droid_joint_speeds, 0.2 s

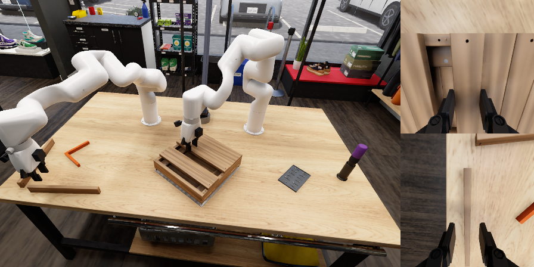R joints 3 50 -46 73 35 71 42, 650 -609 129, 0 0 -100, -100 -10 0, 36. L joints 45 10 3 125 -1 45 -76, 382 -20 116, 0 0 -100, -82 57 0, 37. Camera 1147 87 807, -78 -7 -63, -11 99 3

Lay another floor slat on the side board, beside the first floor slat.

[0.00, 0.00, 0.00, 0.00, 0.00, 0.00, 0.00, 0.59, -0.01, 0.00, 0.00, 0.02, 0.00, -0.03, -0.01, 0.42]
